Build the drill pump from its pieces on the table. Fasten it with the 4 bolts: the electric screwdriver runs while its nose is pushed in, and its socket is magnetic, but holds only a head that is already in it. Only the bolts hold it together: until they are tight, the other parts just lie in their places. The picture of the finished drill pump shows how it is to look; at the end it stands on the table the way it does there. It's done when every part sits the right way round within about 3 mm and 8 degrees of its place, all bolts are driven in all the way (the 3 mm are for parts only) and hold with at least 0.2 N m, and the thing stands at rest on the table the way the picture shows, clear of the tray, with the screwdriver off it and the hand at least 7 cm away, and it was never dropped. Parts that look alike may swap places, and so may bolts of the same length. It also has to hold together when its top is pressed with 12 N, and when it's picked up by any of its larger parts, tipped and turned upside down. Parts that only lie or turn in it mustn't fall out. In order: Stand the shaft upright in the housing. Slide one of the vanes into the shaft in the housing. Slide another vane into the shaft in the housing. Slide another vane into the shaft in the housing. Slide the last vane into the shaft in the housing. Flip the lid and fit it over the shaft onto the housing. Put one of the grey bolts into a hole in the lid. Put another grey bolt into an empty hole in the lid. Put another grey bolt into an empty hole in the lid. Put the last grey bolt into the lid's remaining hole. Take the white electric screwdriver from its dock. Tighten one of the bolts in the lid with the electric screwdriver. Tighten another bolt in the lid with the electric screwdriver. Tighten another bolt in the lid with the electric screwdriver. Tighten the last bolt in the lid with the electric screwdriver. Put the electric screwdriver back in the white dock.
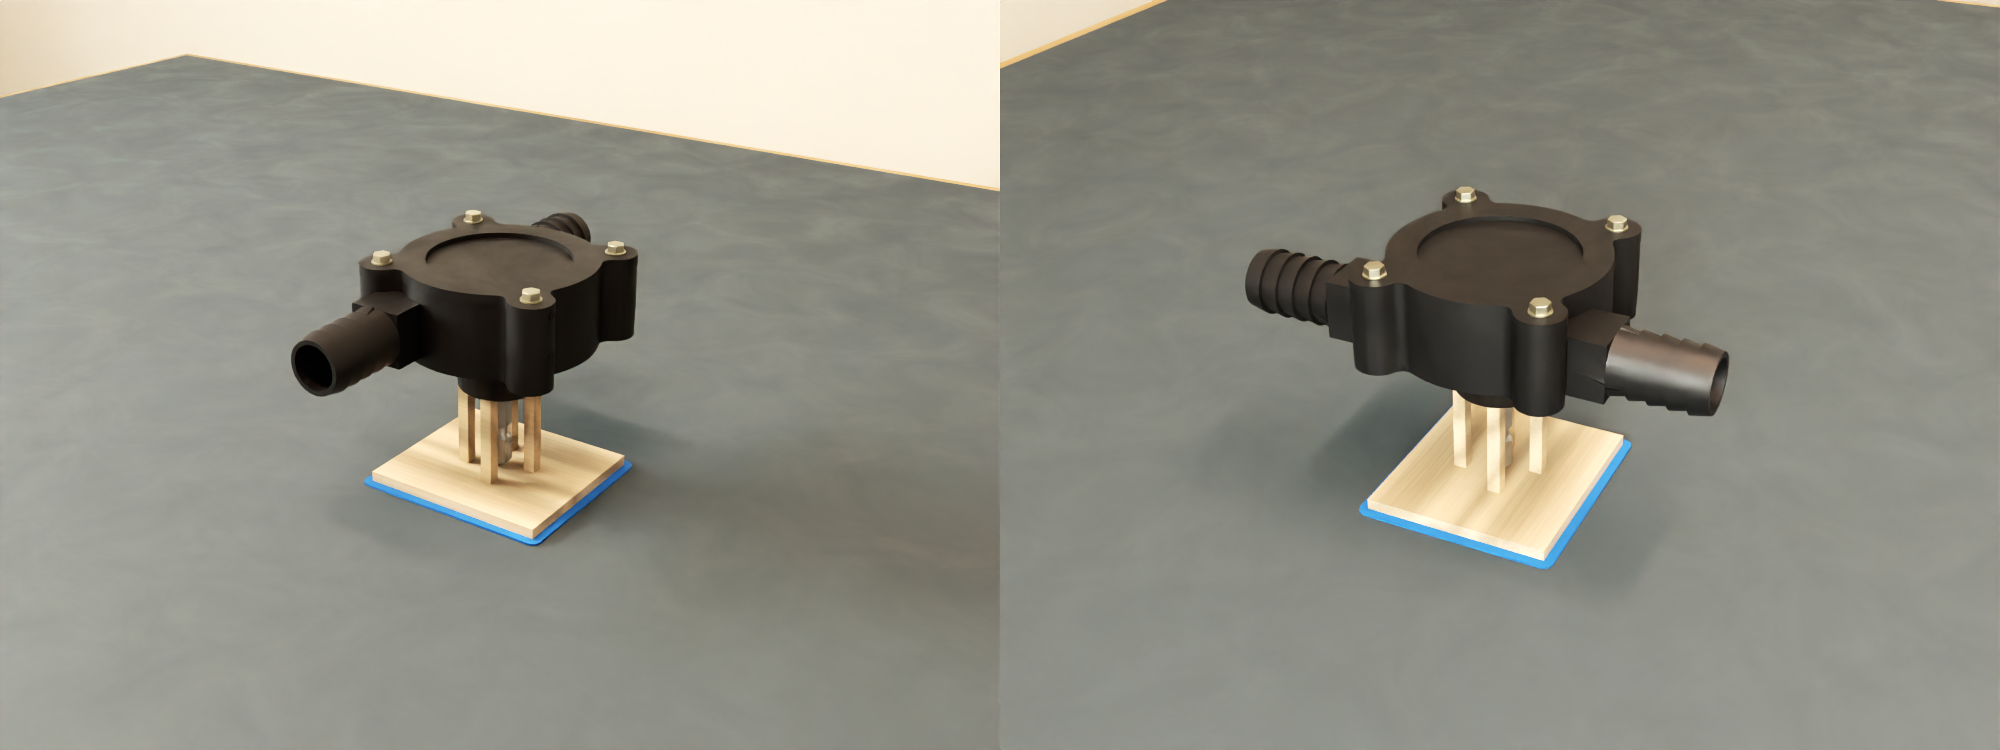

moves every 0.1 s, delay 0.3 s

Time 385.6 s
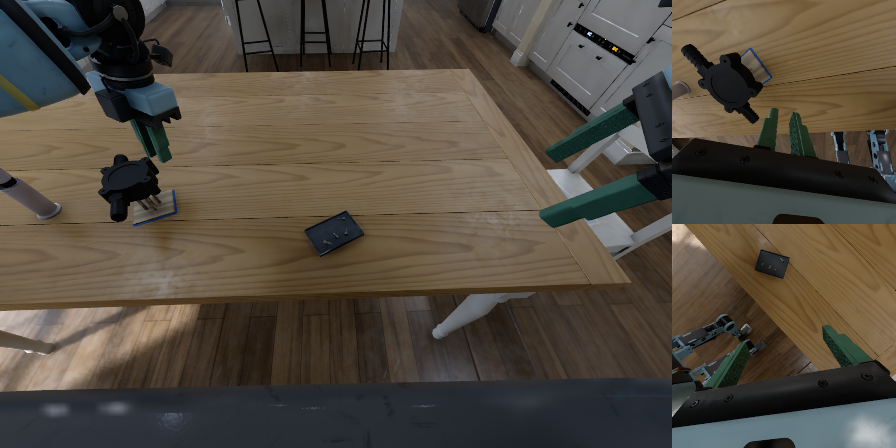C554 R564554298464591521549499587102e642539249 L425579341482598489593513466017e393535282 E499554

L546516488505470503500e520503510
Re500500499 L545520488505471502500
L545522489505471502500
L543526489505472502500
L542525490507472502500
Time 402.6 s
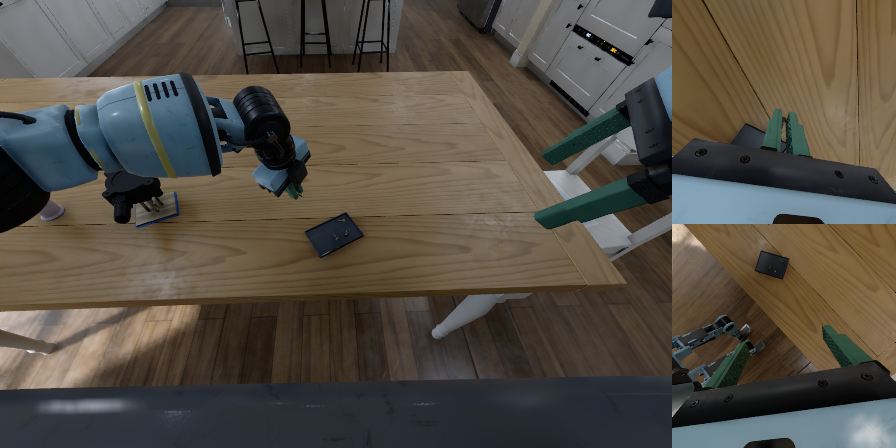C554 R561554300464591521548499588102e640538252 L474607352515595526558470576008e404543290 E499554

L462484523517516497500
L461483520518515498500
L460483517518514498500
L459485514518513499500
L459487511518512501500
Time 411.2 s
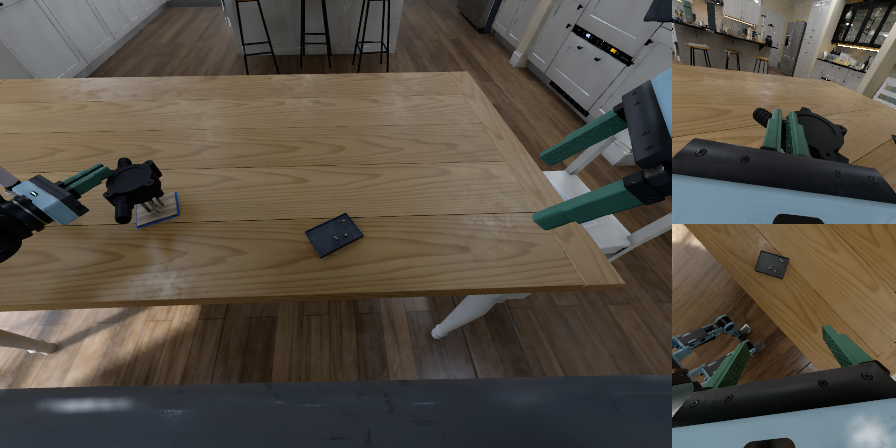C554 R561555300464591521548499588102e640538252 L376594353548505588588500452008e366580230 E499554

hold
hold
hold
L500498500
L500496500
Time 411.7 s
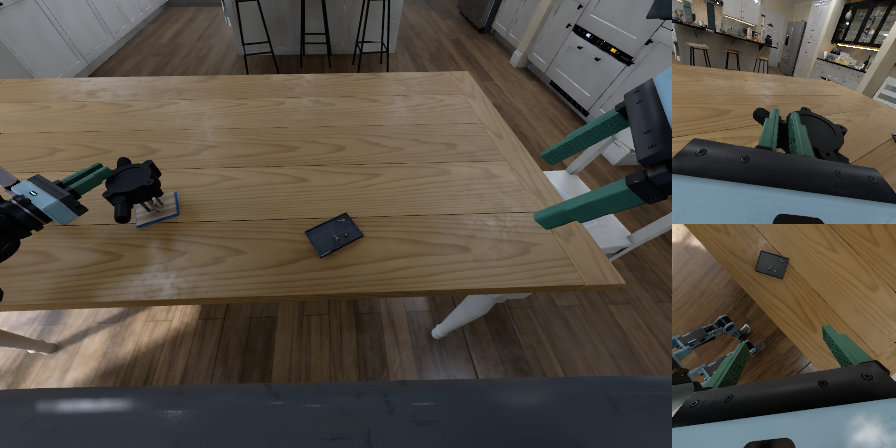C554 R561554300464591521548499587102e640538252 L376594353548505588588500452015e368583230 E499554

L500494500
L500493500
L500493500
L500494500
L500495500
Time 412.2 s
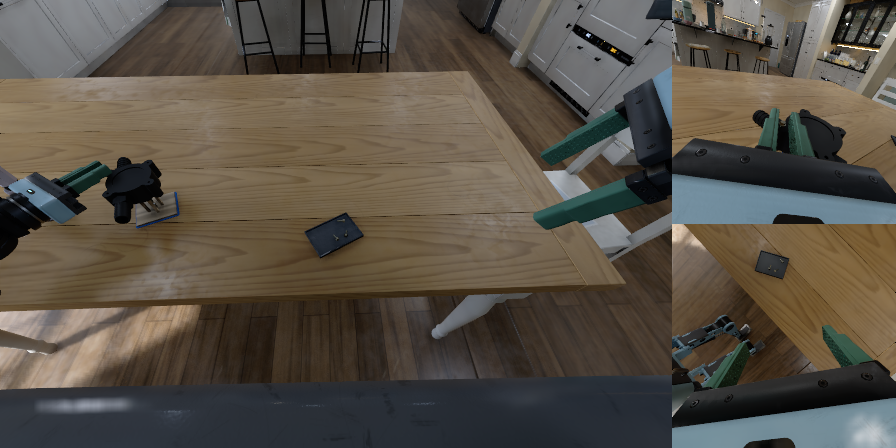C554 R561554300464591521548499588102e640538252 L376592353548505588588500452015e367582229 E499554

hold
hold
hold
hold
hold
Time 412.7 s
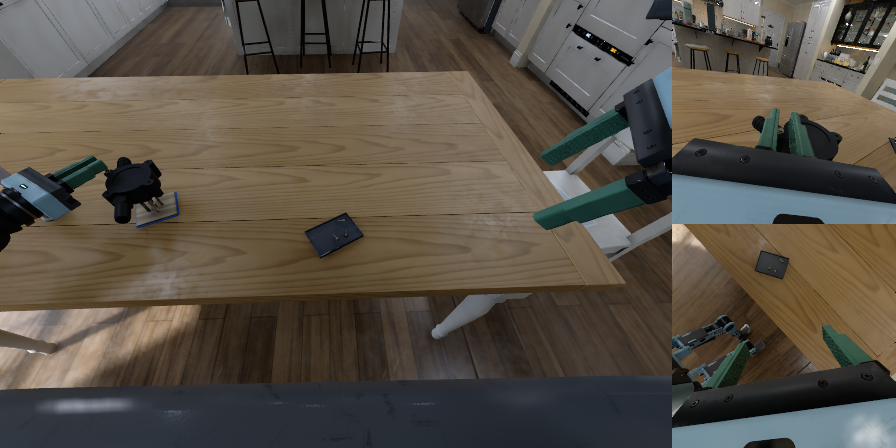C554 R561554300464591521548499588102e640538252 L376589353548505588588500452015e366581229 E499554

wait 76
L501499500
L506498499498503501500
L512496498496505502503
L522491496494509504500
L532487493492513506495
L540481491490517508500
L547479488489519510500
L548478486489520511500
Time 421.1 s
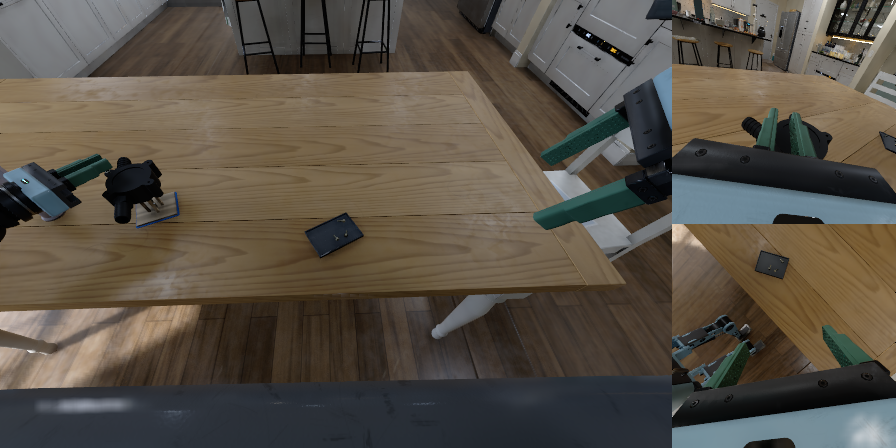C554 R561554300464591521548499588102e640538252 L382587352555511583584500445018e364576230 E499554

L547479485489521512500
L546482486490521513500
L547487486492521514500
L549493486493522515500
L550497486493522516500
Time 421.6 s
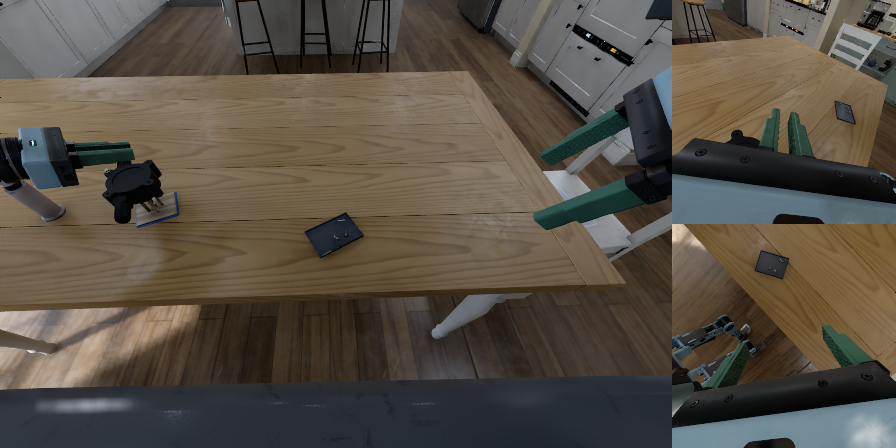C554 R561554300464591521548499588102e640538252 L409575345576541551556500417013e362562242 E499554

L551502487495523517500
L551506487497523517500
L550508488498523518500
L549507489499523518500
L547509489501523517500
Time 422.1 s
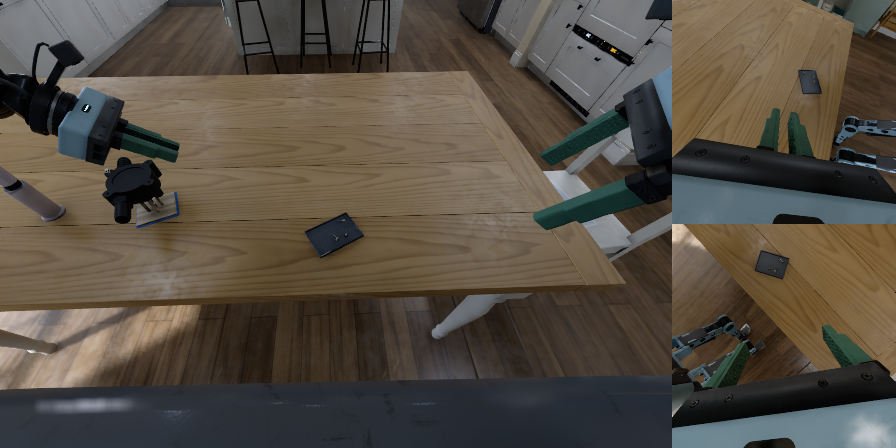C554 R561554300464591521548499587102e640538252 L437573337572568513517500401013e374561264 E499554

L545512489502522517500
L543517490504521516500
L541522491505520514500
L537528492505518513500
L534533493506517512500
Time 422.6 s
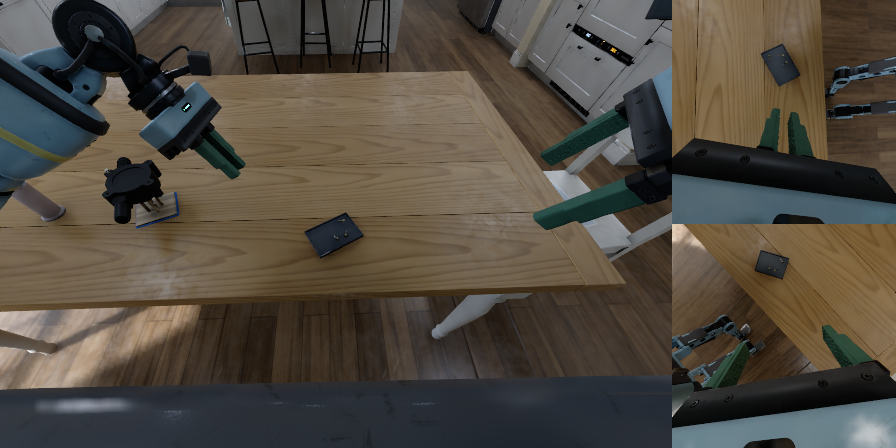C554 R561554300464591521548499588102e640538252 L463579331545588487474499403013e394557283 E499554

L534535494507517511500
L535535494507517511500
L536535494508516510500
L535536494509516509500
L531535495508515508500
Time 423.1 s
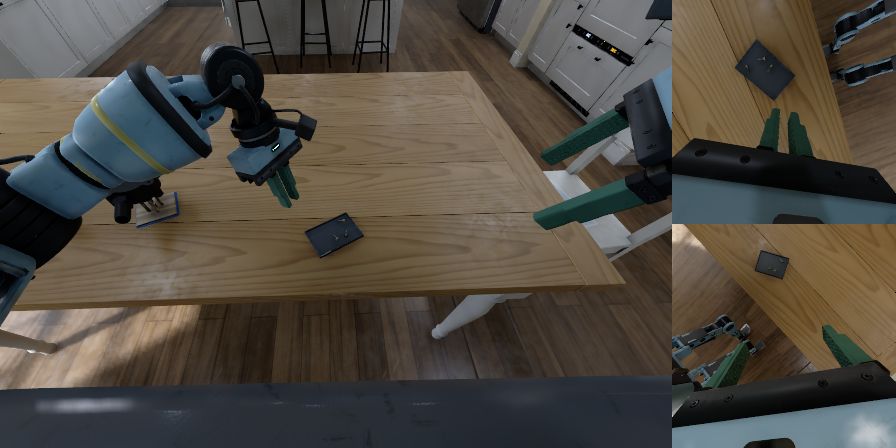C554 R561554300464591521548499588102e640538252 L483596327518598487443499418013e413560292 E499554

L525531496507512506500
L518525498505509504500
L511518499504506503500
L506511500
L502505500
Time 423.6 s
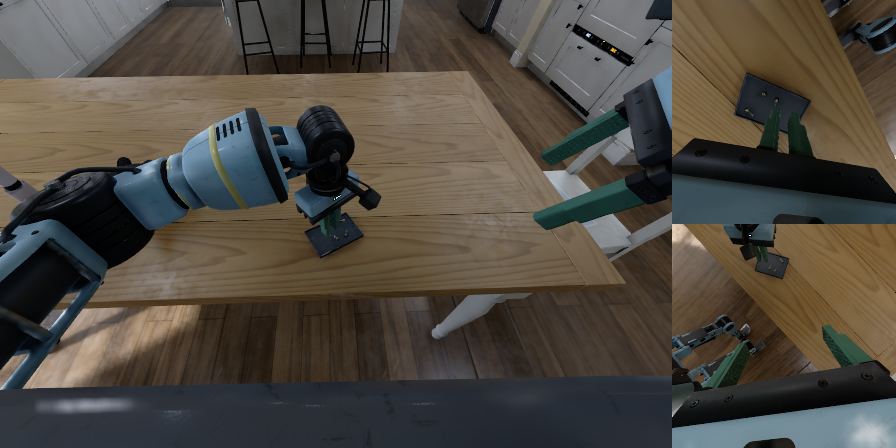C554 R561554300464591521548499588102e640538252 L499614325500600498423499436013e429564294 E499554

hold
hold
hold
hold
hold
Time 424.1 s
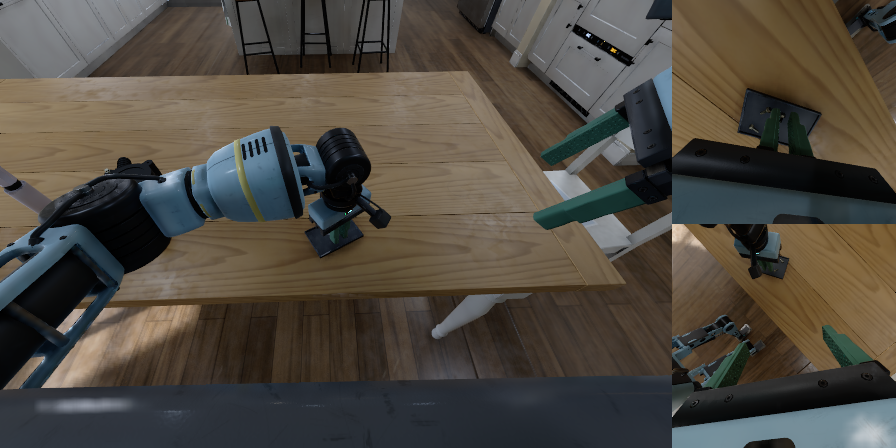C554 R561554300464591521548499588102e640538252 L502619325498600501421499439013e431565294 E499554

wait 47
L500501500
L500501500500501500500
L500501500
L499502501500502500500
L499504501500503500500
L500505500500503500500
L500505500500502500500
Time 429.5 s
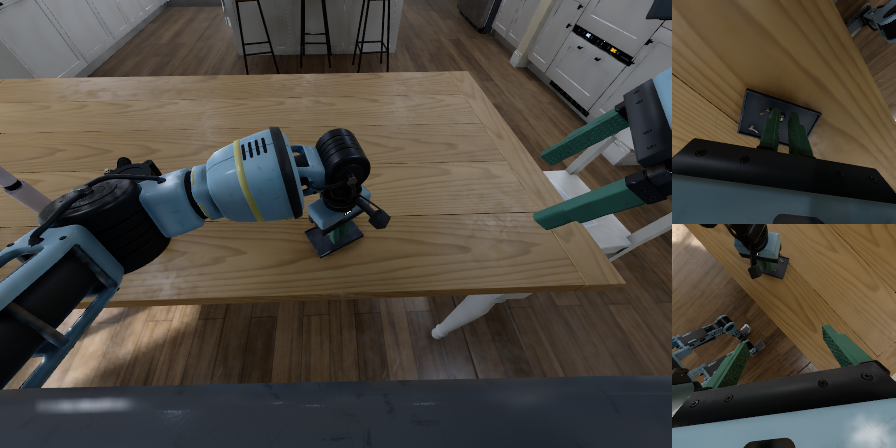C554 R561554300464591521548499588102e640538252 L501619325498600501419499441013e431565294 E499554

L500504500
L500504500500501500500
L500504500
L501504500
L500504500
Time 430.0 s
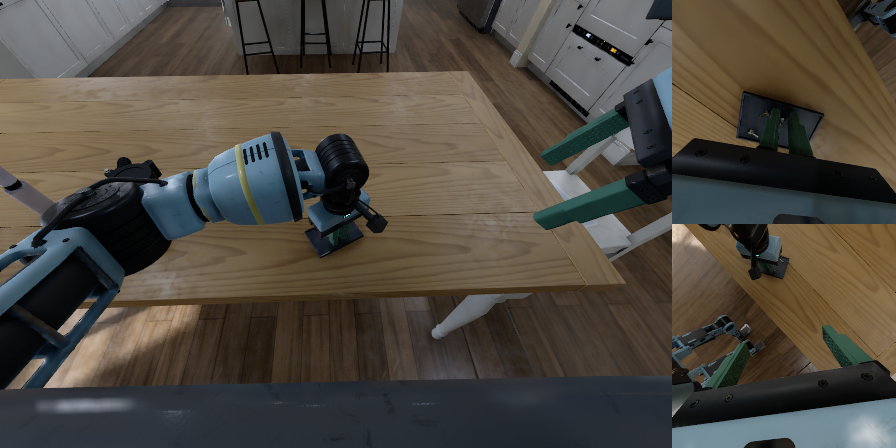C554 R561554300464591521548499588102e640538252 L501621325498600501418499443013e431566294 E499554

L500503500
hold
L500500500
hold
hold
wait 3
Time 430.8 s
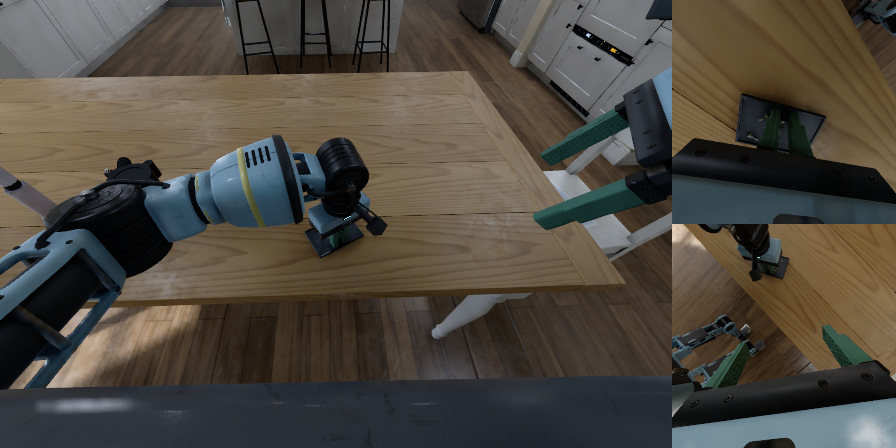C554 R561554300464591521548499588102e640538252 L501623325498600501417499444013e431567294 E499554

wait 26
L500500500500500500487
hold
hold
hold
hold
hold
hold
hold
hold
hold
hold
hold
hold
hold
hold
hold
hold
hold
hold
hold
hold
hold
hold
hold
hold
hold
L499499500
L499496500
L499492501499499499500
L494487501498497498500
L486483501496494497500
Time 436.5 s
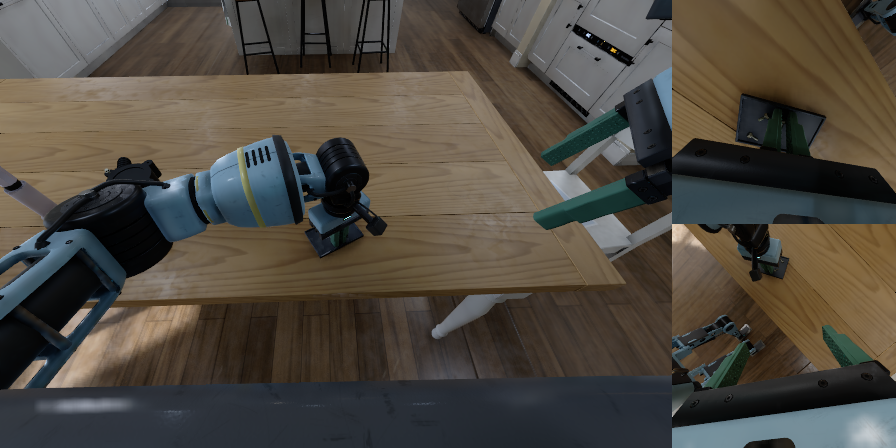C554 R561554300464591521548499588102e640538252 L501623325498600501417499444008e431566294 E499554

L477481501493490495500
L469479503490486492500
L462479504488484490500
L458479505488482488500
L458478506489482487500
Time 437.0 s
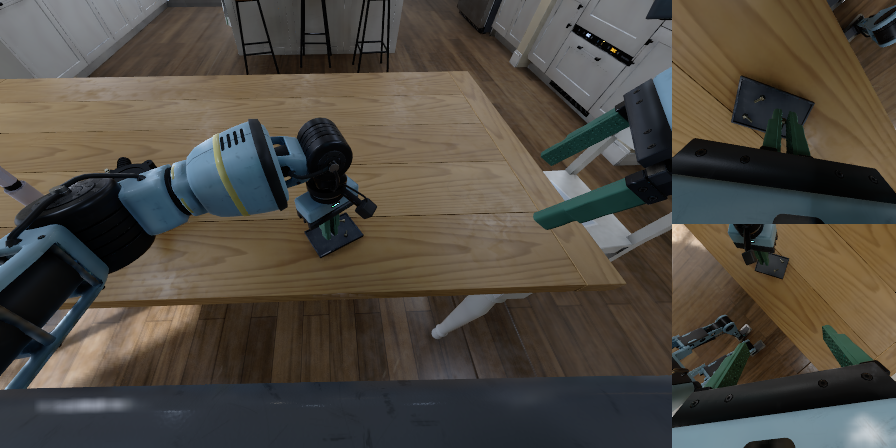C554 R561554300464591521548499588102e640538252 L494614325506600493425500434008e420564293 E499554

L459477507490482486500
L459477508491481486500
L458478508492481485500
L458480509493481484500
L457482510494481484500
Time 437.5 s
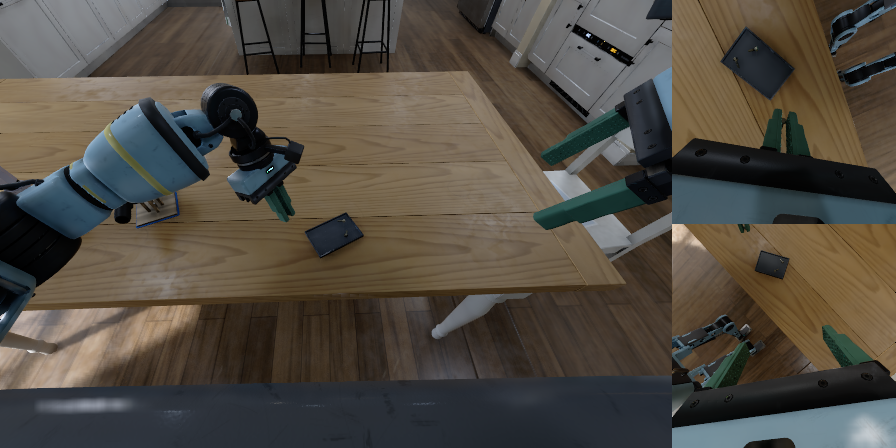C554 R561554300464591521548499588102e640538252 L473603328531593480448499415008e402565286 E499554

L456486511495481483500
L455490512497480482500
L454493513498480482500
L453494513500480482500
L454495513501479481500
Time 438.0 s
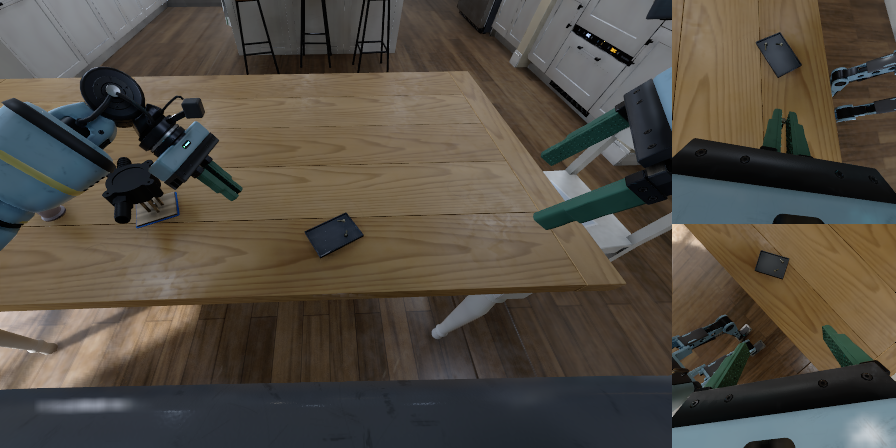C554 R561554300464591521548499588102e640538252 L449592333564576487482498402008e382566272 E499554

L454495514502479481500
L452494514504479482500
L453495513505480483500
L458498512506482485500
L464500510506485488500
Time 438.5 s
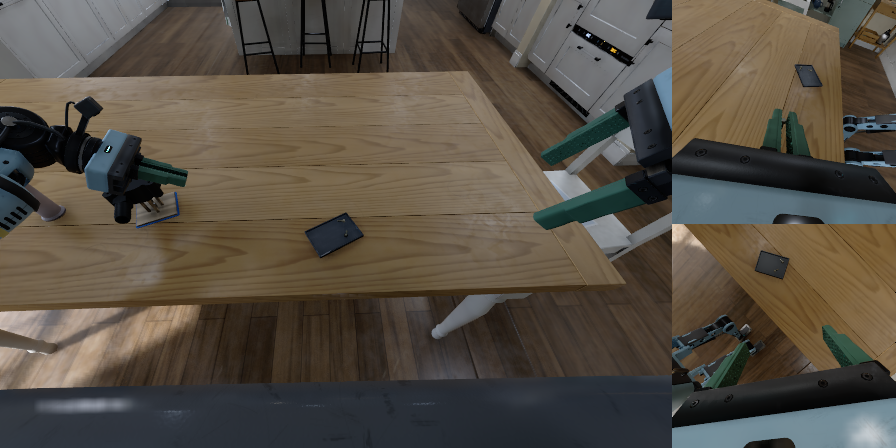C554 R561554300464591521548499588102e640538252 L421588341587545521525498403008e369570251 E499554

L475503507504489492500
L485505504502493495500
L494505502
L499503500
L501502500500500500500
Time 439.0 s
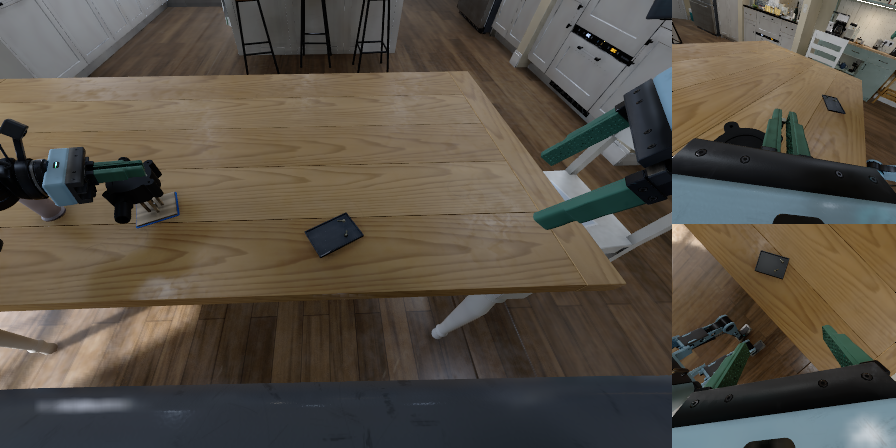C554 R561554300464591521548499588102e640538252 L402588346584522549551498414008e367574243 E499554

hold
hold
hold
hold
hold
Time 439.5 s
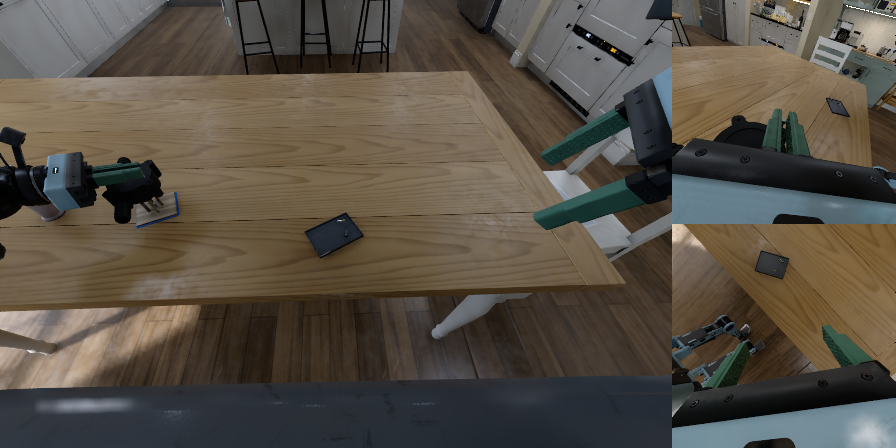C554 R561554300464591521548499588102e640538252 L401589347584521550552498415008e367575243 E499554

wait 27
L501502499
L502504498
L502503497
L502501498501500500500
L501502499
hold
L500501500
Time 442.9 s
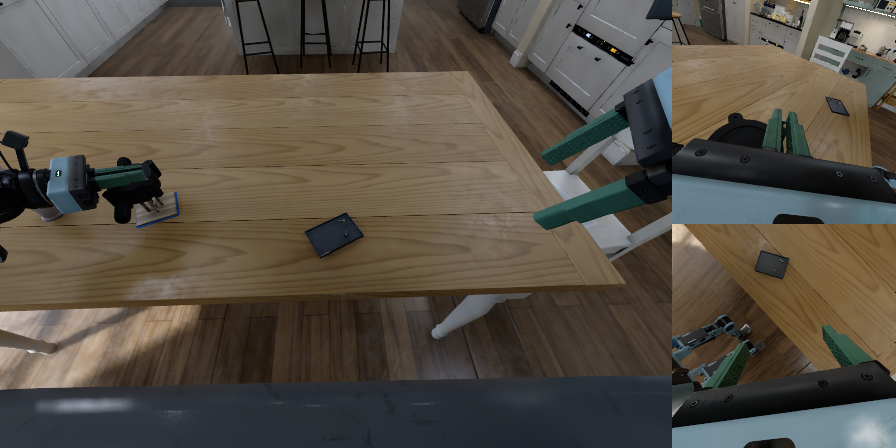C554 R561554300464591521548499588102e640538252 L402590346584521551552498415008e367576241 E499554

L500501500
L500502501
hold
L499500500
L499501499
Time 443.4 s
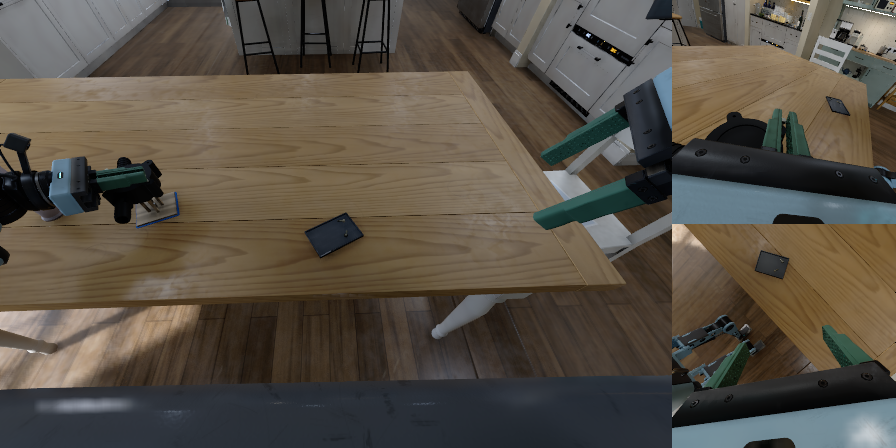C554 R561554300464591521548499588102e640538252 L402591346584521551552498415008e367576242 E499554

L500501499
L501501499
L501501500
hold
L500502500
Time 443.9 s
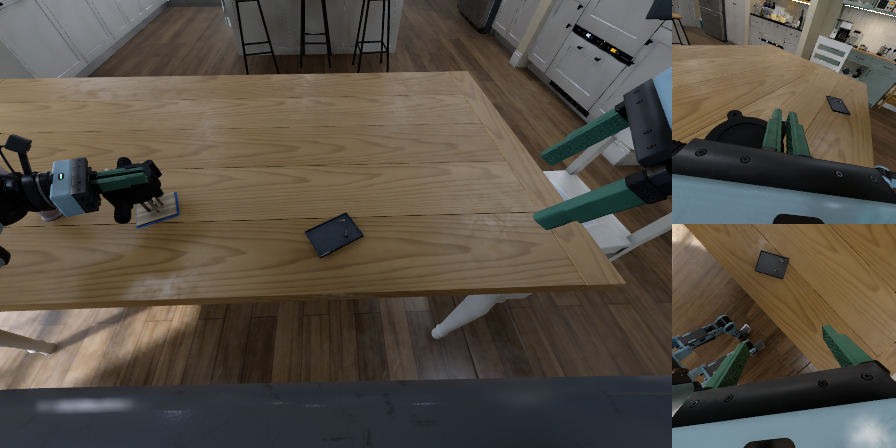C554 R561554300464591521548499588102e640538252 L402592346584521551552498415008e367576241 E499554

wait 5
Le505509501
hold
hold
hold
hold
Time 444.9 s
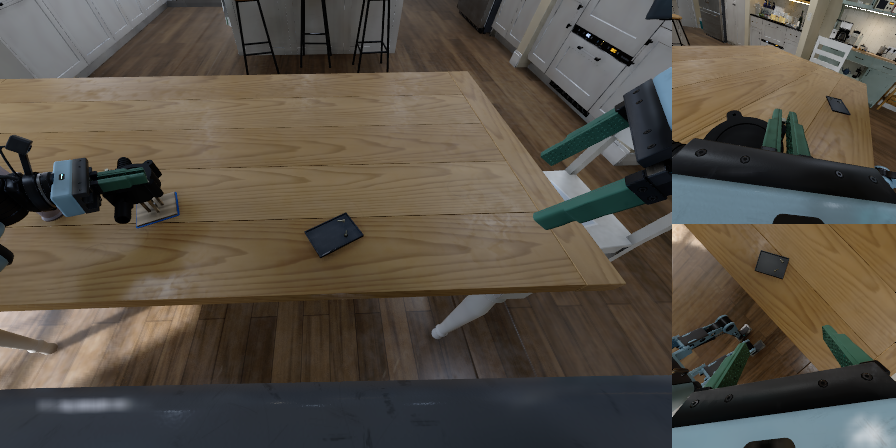C554 R561554300464591521548499588102e640538252 L402592346584520551552499415008e368579242 E499554

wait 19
L500502501
hold
L501502501
hold
L500500501
L499501501
L499501500
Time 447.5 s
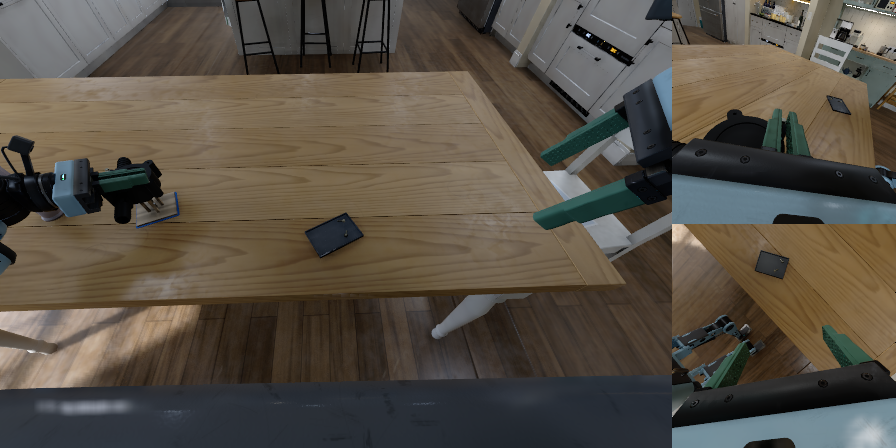C554 R561554300464591521548499588102e640538252 L402592346584521551552498415008e369579242 E499554

L499501499
L500501498
hold
L501501500
hold
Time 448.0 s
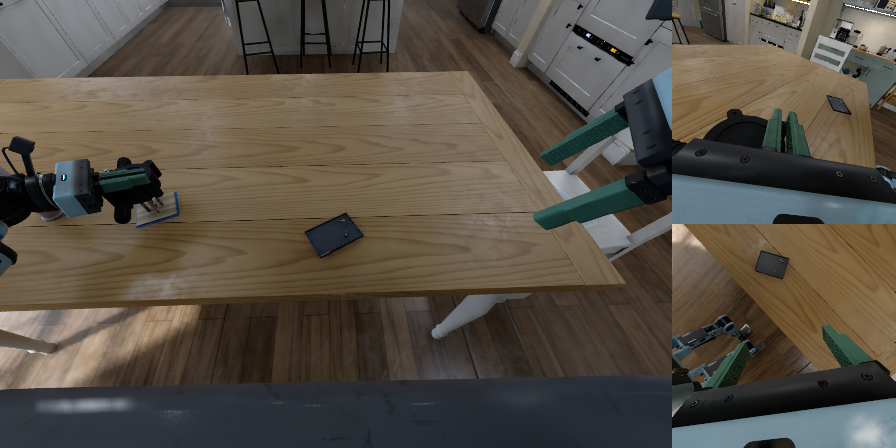C554 R561554300464591521548499588102e640538252 L402593346584521551552498415008e369579242 E499554

L500501501
L500501501
L500501500
L500501500
L500501500
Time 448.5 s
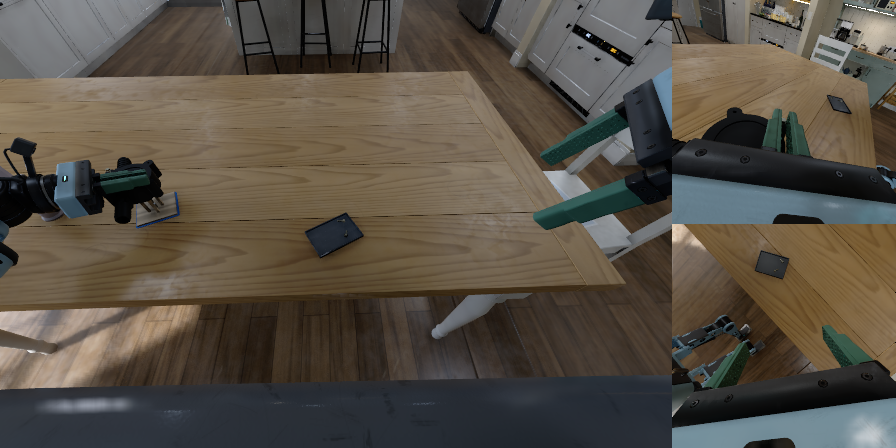C554 R561554300464591521548499588102e640538252 L402593346584521551552498415008e369579242 E499554

L500501500
hold
hold
hold
Le505508501
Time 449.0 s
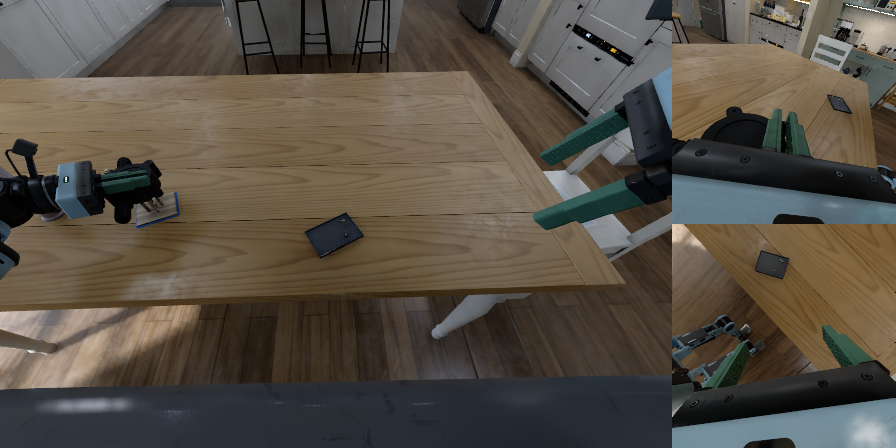C554 R561554300464591521548499588102e640538252 L402594346584521551552498415008e369579242 E499554

L500500500500500500514
L500501500500500500507
hold
hold
hold
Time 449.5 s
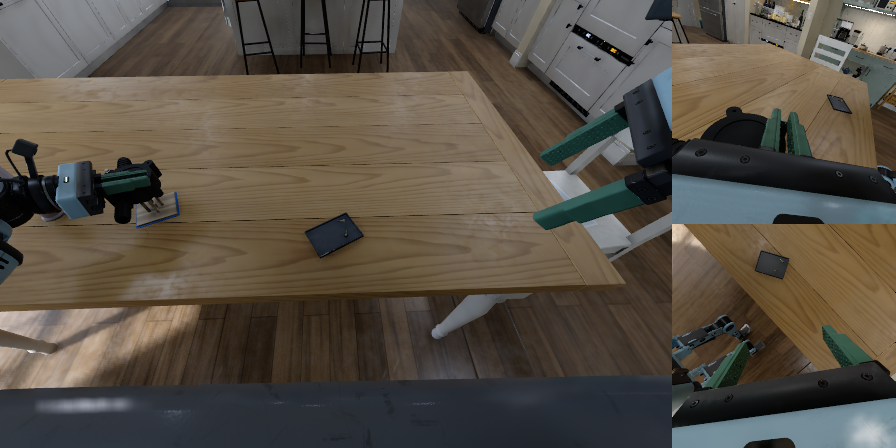C554 R561554300464591521548499588102e640538252 L402594346584521551552499415015e370581242 E499554

L500498500
L500496500
L500494500
L501494500
L501493500
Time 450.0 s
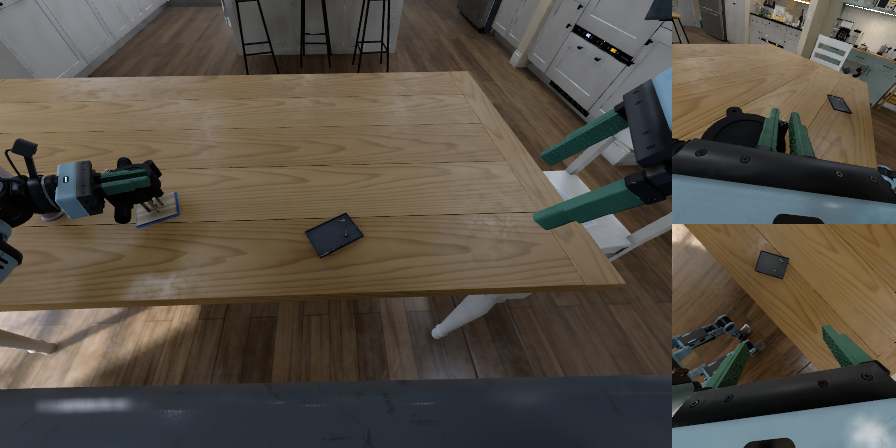C554 R561554300464591521548499588102e640538252 L402593346584521551552499415015e370581242 E499554

L500493500
L500495500
L500497500
hold
hold
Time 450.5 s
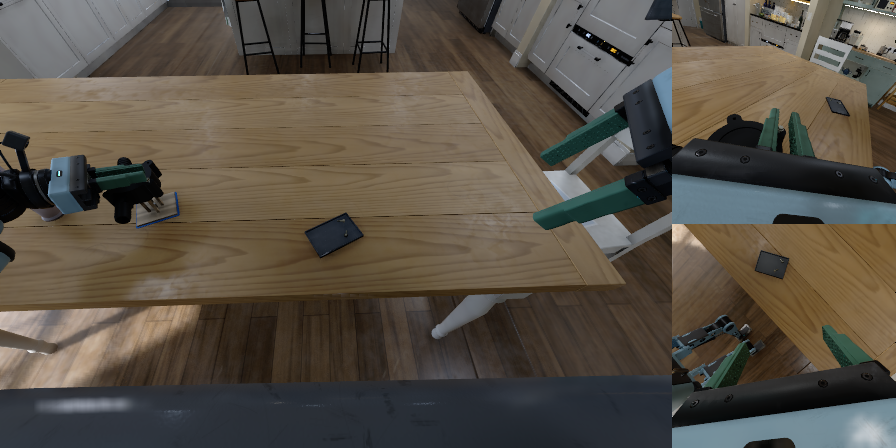C554 R561554300464591521548499588102e640538252 L402590346584521551552499415015e369580242 E499554

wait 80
R499501500500499500500
R496504501500496500500 L499499498499500500500
R491509504499492499460 L499496494498500502500
R484517507498486498460 L502492488497500505500
R477524509498479497460 L508488482496500508500
